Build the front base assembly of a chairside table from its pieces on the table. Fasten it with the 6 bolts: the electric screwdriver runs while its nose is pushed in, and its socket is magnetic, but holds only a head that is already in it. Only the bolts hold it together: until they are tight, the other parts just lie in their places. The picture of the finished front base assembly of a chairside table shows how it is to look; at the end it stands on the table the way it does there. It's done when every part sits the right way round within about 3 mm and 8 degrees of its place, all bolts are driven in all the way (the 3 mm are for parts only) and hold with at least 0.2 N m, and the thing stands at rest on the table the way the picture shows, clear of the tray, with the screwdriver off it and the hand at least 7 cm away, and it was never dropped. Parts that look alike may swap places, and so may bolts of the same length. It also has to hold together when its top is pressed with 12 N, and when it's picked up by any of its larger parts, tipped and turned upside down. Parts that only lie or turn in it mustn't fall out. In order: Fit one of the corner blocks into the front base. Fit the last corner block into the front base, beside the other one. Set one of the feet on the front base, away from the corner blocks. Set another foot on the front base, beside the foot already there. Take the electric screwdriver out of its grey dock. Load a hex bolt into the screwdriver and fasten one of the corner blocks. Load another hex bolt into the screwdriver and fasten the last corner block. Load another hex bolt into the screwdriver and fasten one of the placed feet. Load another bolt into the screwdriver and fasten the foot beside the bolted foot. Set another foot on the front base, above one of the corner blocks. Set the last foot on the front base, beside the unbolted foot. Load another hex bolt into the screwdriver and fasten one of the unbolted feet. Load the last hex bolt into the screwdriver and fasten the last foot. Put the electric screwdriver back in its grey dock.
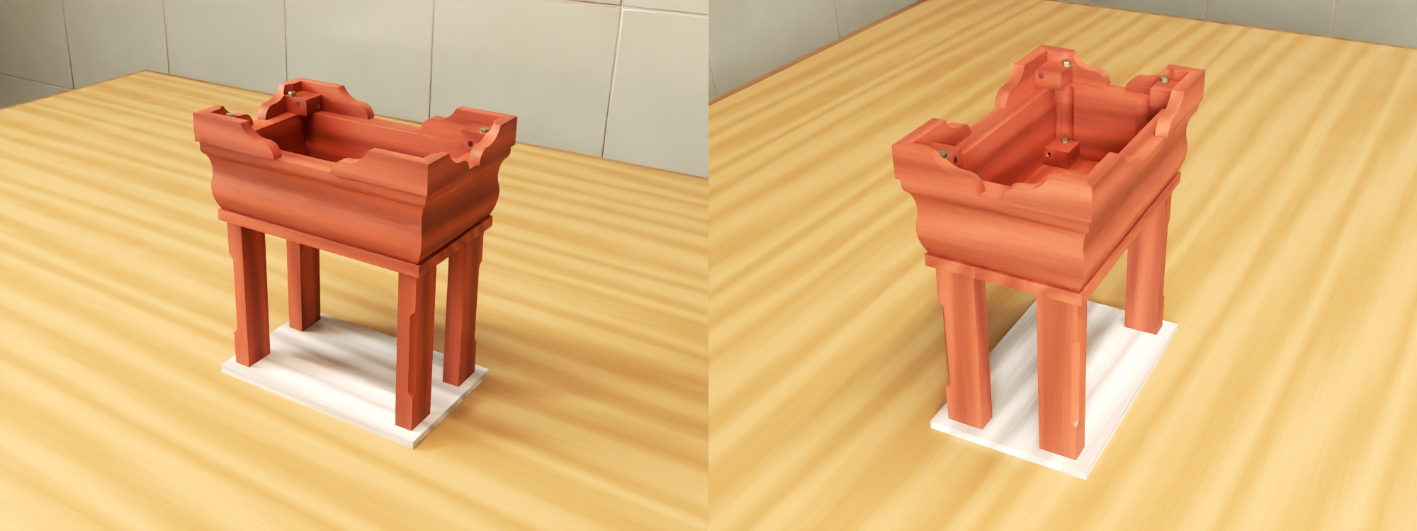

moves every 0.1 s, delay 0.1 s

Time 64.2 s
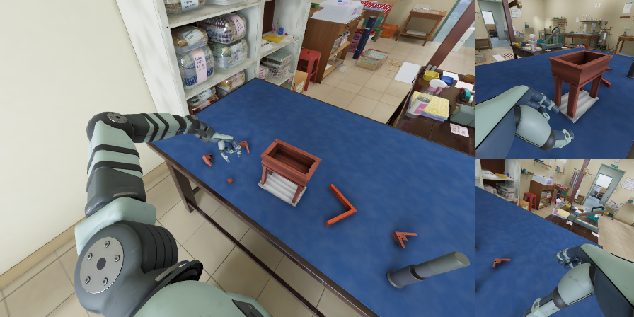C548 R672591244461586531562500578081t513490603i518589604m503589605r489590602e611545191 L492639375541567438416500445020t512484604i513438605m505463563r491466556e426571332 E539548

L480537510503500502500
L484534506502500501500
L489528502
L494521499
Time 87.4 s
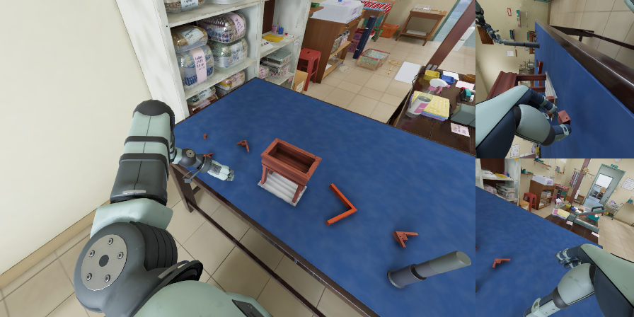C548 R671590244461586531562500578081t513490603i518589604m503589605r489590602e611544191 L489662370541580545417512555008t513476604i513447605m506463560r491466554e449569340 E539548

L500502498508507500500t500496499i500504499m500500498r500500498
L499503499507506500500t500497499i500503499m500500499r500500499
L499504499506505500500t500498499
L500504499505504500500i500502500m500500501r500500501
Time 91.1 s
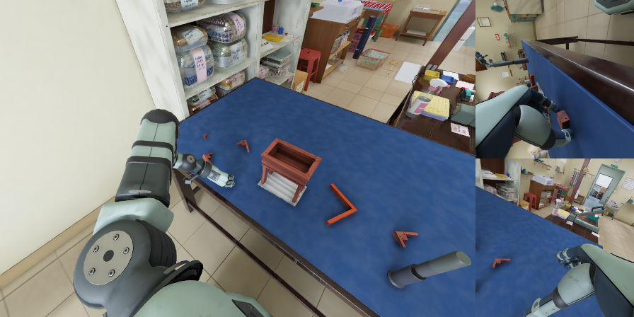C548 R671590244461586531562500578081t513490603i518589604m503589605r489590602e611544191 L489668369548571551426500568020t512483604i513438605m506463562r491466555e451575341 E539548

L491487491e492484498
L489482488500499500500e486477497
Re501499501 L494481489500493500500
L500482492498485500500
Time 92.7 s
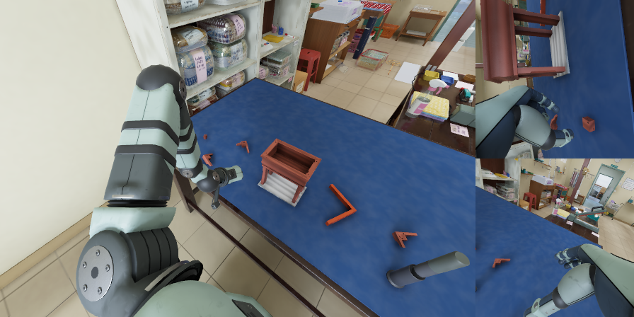C548 R671591244461587531562500578081t513490603i518589604m503589605r489590602e611544191 L492654363480581555408503462020t512483604i513438605m506463562r491466555e461548336 E539548

L505499501497482500500e535492492
L503500502498481500500
L504502503498480500500
L502505504497483500500
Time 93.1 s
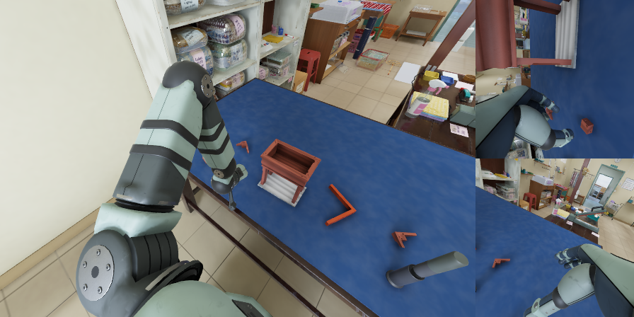C548 R671591244460586531562500578081t513490603i518589604m503589605r489590602e610544191 L495655363466583544422501438020t512483604i513438605m506463562r491466555e475545333 E539548

L500507504498488501500
L499505502499493501500
L499502501500497500500
hold
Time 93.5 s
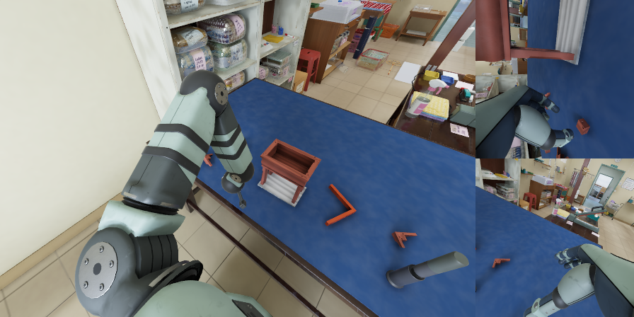C548 R671591244460586531562500578081t513490603i518589604m503589605r489590602e610544191 L495657365459584536433499426020t512483604i513438605m506463562r491466555e481549333 E539548

hold
hold
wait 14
L497503500
L495507502
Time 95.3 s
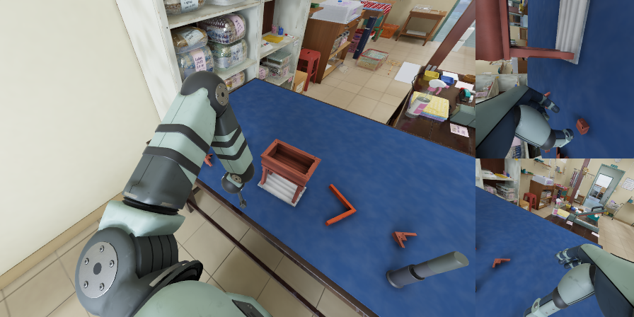C548 R671591244460586531562500578081t513490603i518589604m503589605r489590602e610544191 L495657365459584537433500426020t512483604i513438605m506463562r491466555e482549333 E539548

L494511504
L493513505
L492512505
L493511505
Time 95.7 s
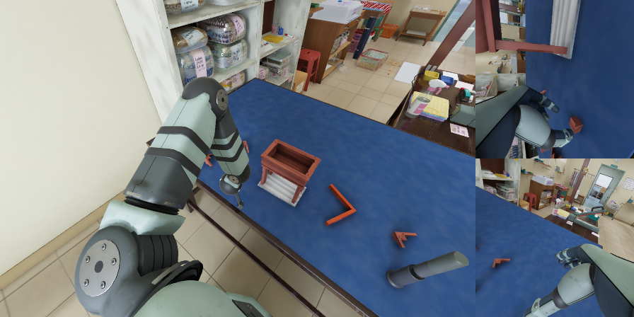C548 R671591244460586531562500578081t513490603i518589604m503589605r489590602e610544191 L493662366459584536433499426020t512483604i513438605m506463562r491466555e481553335 E539548

L494510505
L495509504
L495507503
L495506502
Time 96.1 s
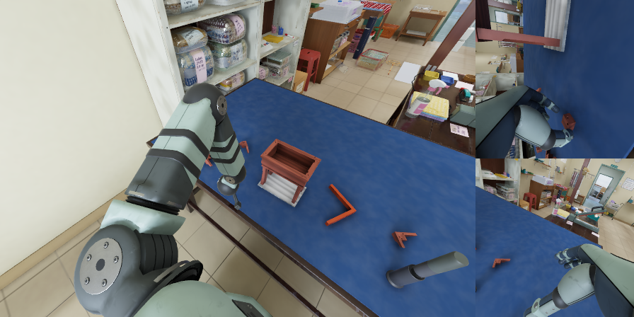C548 R671591244460586531562500578081t513490603i518589604m503589605r489590602e610544191 L491666368459584536433500426020t512483604i513438605m506463562r491466555e480556336 E539548

L496505502
L497504502
L498502501t500496500i500504500
Lt500495500i500505500
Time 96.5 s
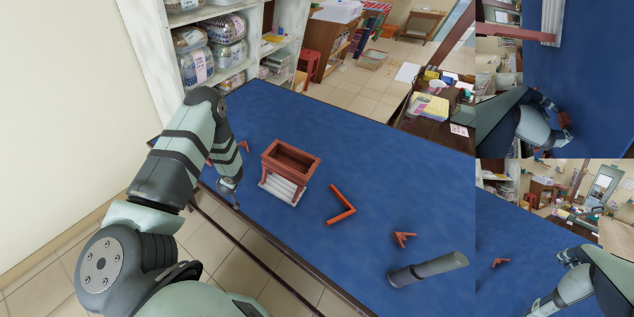C548 R671591244460586531562500578081t513490603i518589604m503589605r489590602e610544191 L490668369459584536433500426020t512483604i513438605m506463562r491466555e480558337 E539548

Lt500495500i500505500
Lt500496500i500505500
Lt500496500i500505500
Lt500497499i500504499
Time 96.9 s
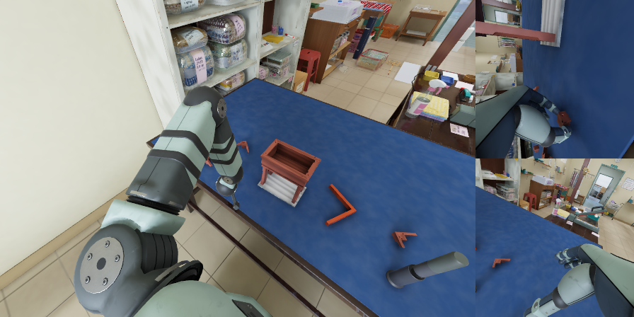C548 R671591244460586531562500578081t513490603i518589604m503589605r489590602e610544191 L490668369459584536433500426011t513477604i513444606m506463562r491466555e480558337 E539548

Lt501490497i501510497m500500498r500500498
Lt502484495i503516494m500500497
Lt502482495i503517494r500500498
Lt502482494i503517493m500500497r500500498
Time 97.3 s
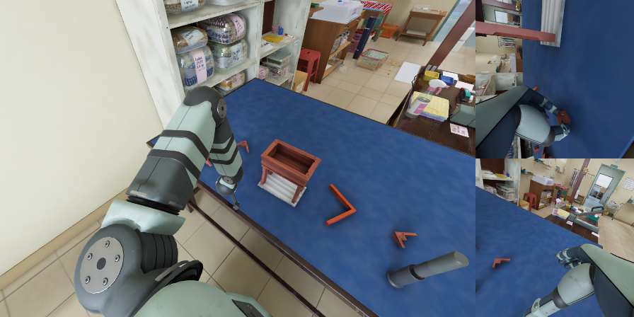C548 R671591244460586531562500578081t513490603i518589604m503589605r489590602e610544191 L490668369459584536433500426006t513474604i514448605m506463560r491466554e480558337 E539548

Lr500500498
Lt501484494i502516494m500500497r500500498
Lt501486495i502514495r500500498
Lt501487496i502513496m500500497r500500498
Lt501488496i502512496r500499498
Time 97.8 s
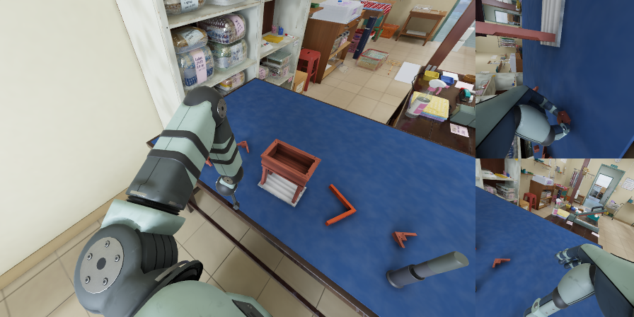C548 R671591244460586531562500578081t513490603i518589604m503589605r489590602e610544191 L490668369459584536433500426006t513474604i513448605m506463556r491466551e480558337 E539548

Lt501489497i502511497m500500498r500499498
Lt501491497i501510497m500499498r500499498e538498485
Lt501492498i501509497r500499498
Li501508497
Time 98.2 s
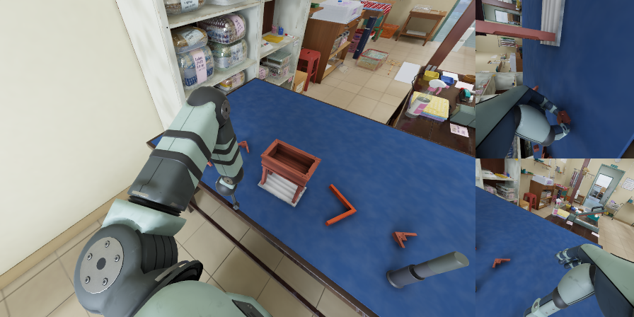C548 R672591244461587531562500578081t513490603i518589604m503589605r489590602e611544191 L490669369460584536433500426006t513474604i513447605m506463553r491465548e487558334 E539548

Li501508498
Li501508498
Lt501489497i502511497
Lt501491497i502510497
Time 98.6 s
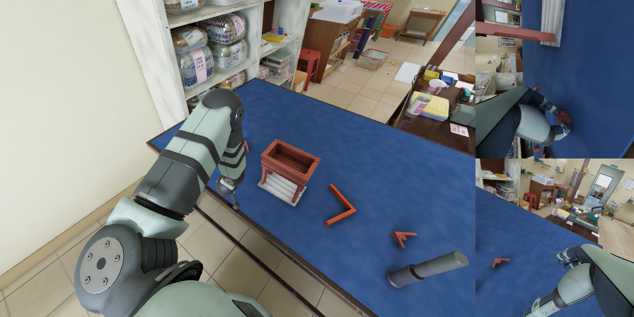C548 R671591244460586531562500578081t513490603i518589604m503589605r489590602e610544191 L489668369459584536433500426007t513474604i513447605m506462553r491464547e489557333 E539548

L500500499t500491498
Li501509498
Lt501492498i501508498
Lt501493498i501507498
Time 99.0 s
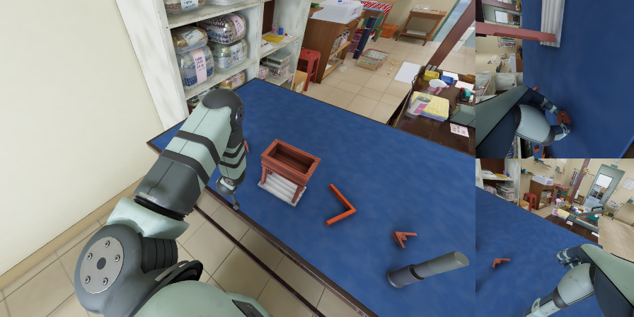C548 R671591244460586531562500578081t513490603i518589604m503589605r489590602e610544191 L490668369459584536433500426007t512474604i513447605m506462552r491464547e489557333 E539548

Lt501495499i500505499m500500501
Lt501496499i500504499m500501502r500501501
Lt500497499i500503499m499501503r500501502
Lt500498499i500503499m499501503r500501503
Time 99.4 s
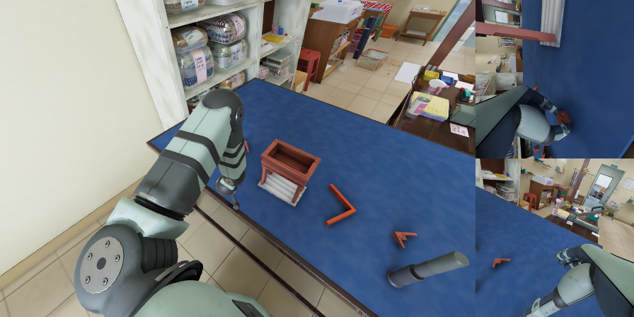C548 R671591244460586531562500578081t513490603i518589604m503589605r489590602e610544191 L490668369459584536433500426007t513475604i513447606m506462553r491464547e489557333 E539548

Lt500498500i500502500m500500503r500501503
Lm500500503r500501503
Lt501494499i501506498
L499496500t501496499i501505498r500499500
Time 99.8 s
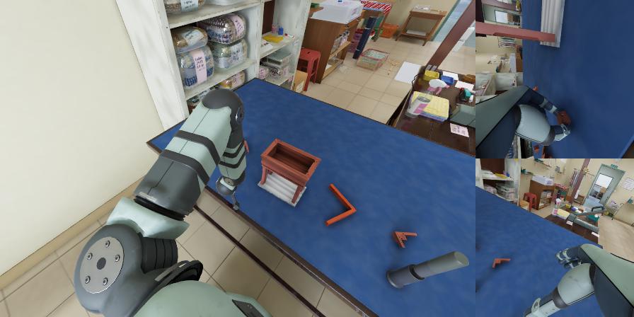C548 R671591244460586531562500578081t513490603i518589604m503589605r489590602e610544191 L490668369459584536433500426008t513475605i513446606m505463557r491466551e489557333 E539548

L499490500t500496499r500499500
L499482499i500503499
L499476499499498500500t500494499i500504500
L499469500497494500500t501493498i501507499m500500499
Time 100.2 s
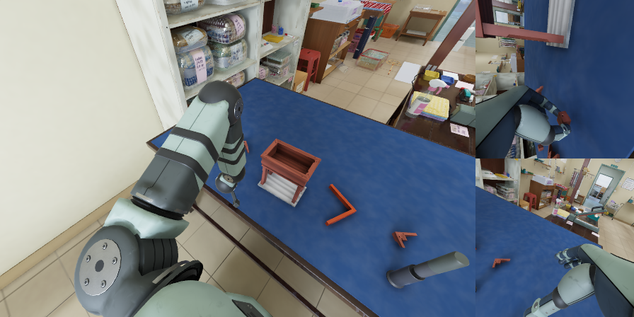C548 R671591244460586531562500578081t513490603i518589604m503589605r489590602e610544191 L490663369459584536433499426007t513475605i513447605m505463558r491465551e489553332 E539548

L500463501495490499500t500494499i501507499r500500499
L500460501493484499500t500496499i501505498
L500460501491479500500t500497500i501504499
L499463503490476500500i500503499m500500501r500501501
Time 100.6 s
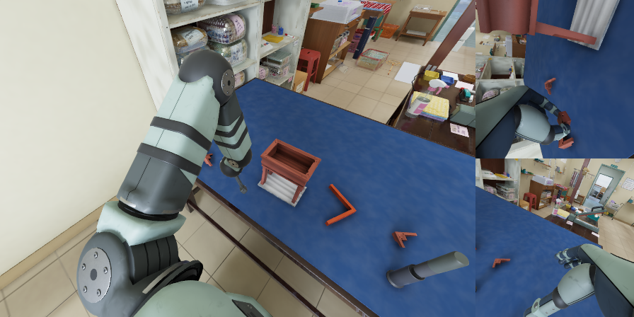C548 R671591244460586531562500578081t513490603i518589604m503589605r489590602e610544191 L490647369455587520449493414007t513475605i513447605m505463557r491465551e485538326 E539548

L499468503490475499500t500497499m500500502
L499471503490475499500i500502499r500501502
L499473503489476499500t500498499m500500502
L499474502489476499500r500500502
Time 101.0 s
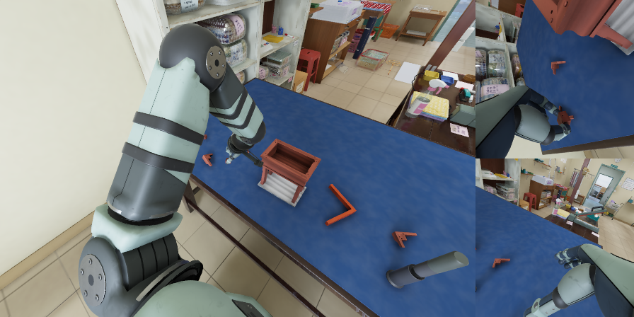C548 R671591244460586531562500578081t513490603i518589604m503589605r489590602e610544191 L490633369454588490483480403007t513475605i513447605m505463559r491466552e482528320 E539548

L498475501489476500500
L498476501489476500500t501495499i501505499
L498477502490476499500t501492499i501507499m500500499r500500499
L498478502490476499500t501492498m500500497r500500498
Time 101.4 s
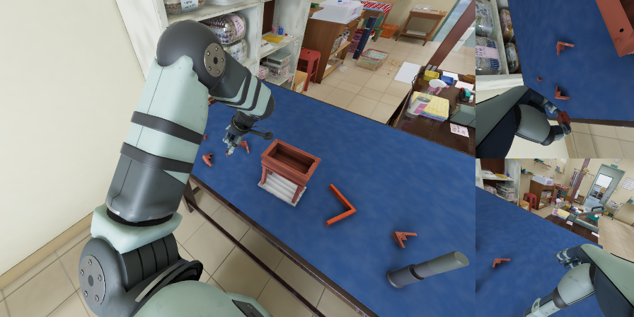C548 R671591244460586531562500578081t513490603i518589604m503589605r489590602e610544191 L490622369465585460518464408007t513475604i513447605m505463560r491466554e482527319 E539548

L498478502489476499500t500494499
L498478501489476499500t500496499i500505499r500499498
L498478500489476499500t500497499i500504499
L498478499490477499500t500497499m500500501r501500500
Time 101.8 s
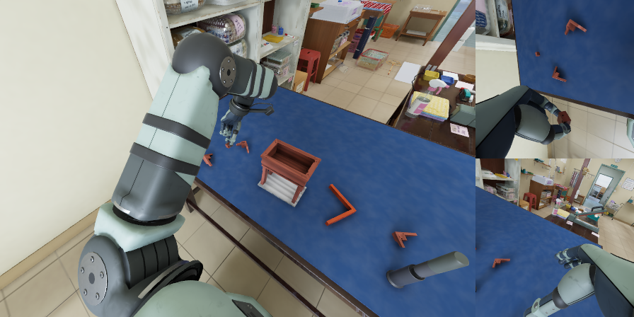C548 R671591244460586531562500578081t513490603i518589604m503589605r489590602e610544191 L491611369486577438549451428007t513474605i513447606m505463557r491465551e486531321 E539548

L498478499491479500500t500498499i500503499m500500502r500501501
L499479499493485500500r500501502
L499482499496491499500i500502499m500500502
L498489499498495499500t500498500r500500502
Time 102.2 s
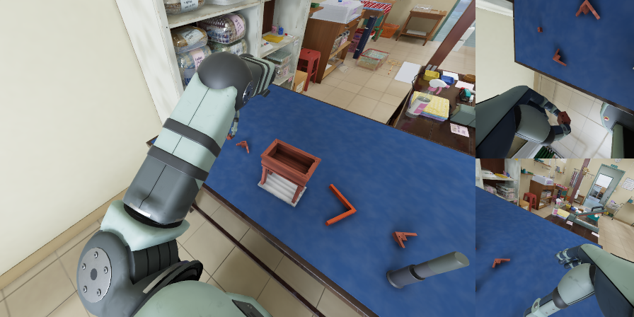C548 R671591244460586531562500578081t513490603i518589604m503589605r489590602e610544191 L492602369505570428565443449007t513475604i513447606m506463559r492466552e492537322 E539548

L498495499m500500502
L498499500499500500500
hold
Li500502500
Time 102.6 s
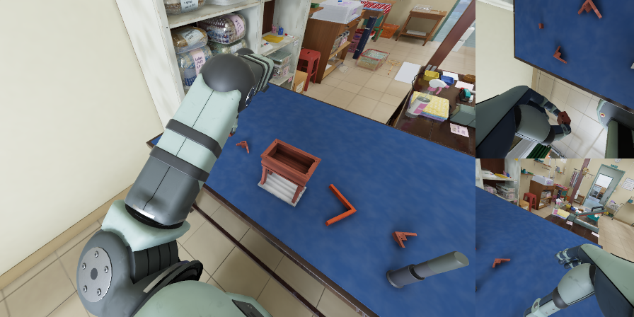C548 R671591244460586531562500578081t513490603i518589604m503589605r489590602e610544191 L492600369507568427566442452008t512476605i513447605m506464561r492466554e493538322 E539548

L498501499
hold
Lr500500501 B501498500
B505490500
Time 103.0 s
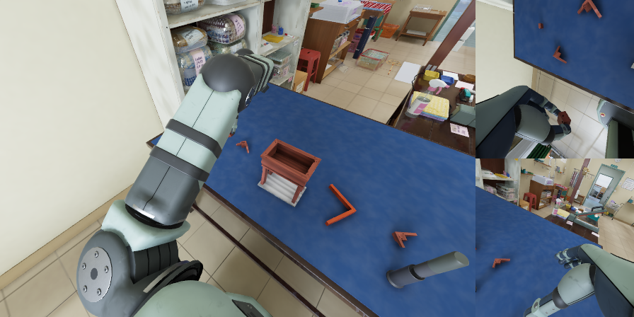C548 R671591244460586531562500578081t513490603i518589604m503589605r489590602e610544191 L492600369507568427566442452008t512475605i513447606m506464561r492466554e493538322 E539548

B511478500
B516466499
B520457499
B524450499
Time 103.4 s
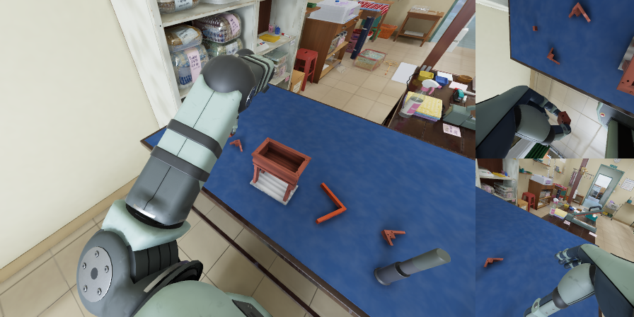C548 R672590244461587531562500578081t513490603i518589604m503589605r489590602e610545191 L493600369508568427566442452008t512475605i513447606m506463561r492466555e493538322 E539548

B526446499
L498499499 B526446499
Lm500500501 B525448499
B523453499
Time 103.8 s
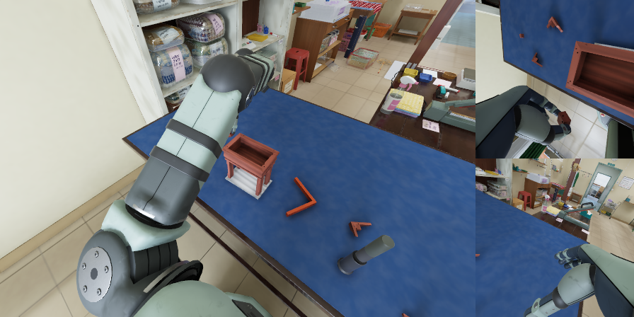C548 R671592244460586531562501578081t513490603i518589604m503589605r489590602e607544192 L491600369507568427566442452008t512475605i513447606m506464561r492466555e489538323 E539548

B520460499
B515469499
B509480499
B504492500
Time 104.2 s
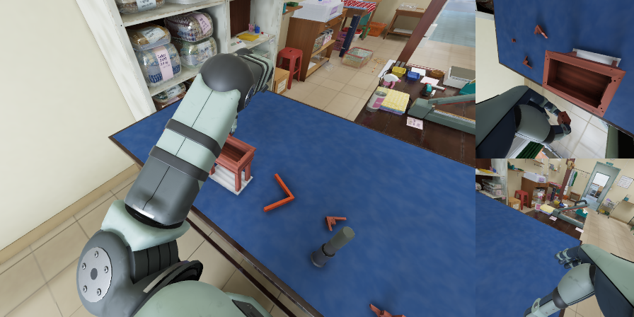C548 R670592244460586531562501578081t513490603i518589604m503589605r489590602e607544192 L491600369507568427566442452008t512475605i513447606m506464562r492466555e490538323 E539548

hold
hold
hold
hold
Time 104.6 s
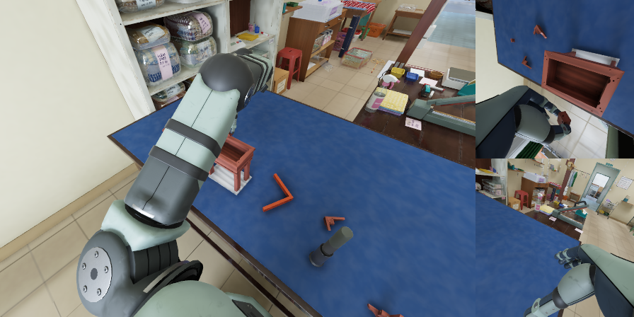C548 R671590244461587531562500578081t513490603i518589604m503589605r489590602e611543191 L491600369508568427566442452008t512475605i513447606m506464562r492466555e494538322 E539548

hold
hold
hold
hold
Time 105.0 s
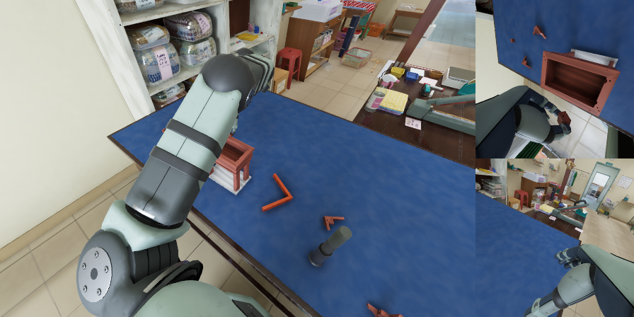C548 R671591244460586531562501578081t513490603i518589604m503589605r489590602e610544191 L492600369507568427566442452008t512475605i513447606m506464562r492466555e493538322 E539548

hold
hold
hold
hold
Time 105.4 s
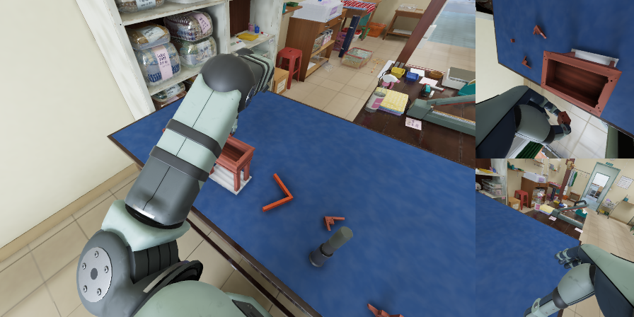C548 R671591244460586531562500578081t513490603i518589604m503589605r489590602e610544191 L492600369507568427566442452008t512475605i513447606m506464562r492466555e493538322 E539548

hold
hold
hold
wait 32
L498504500
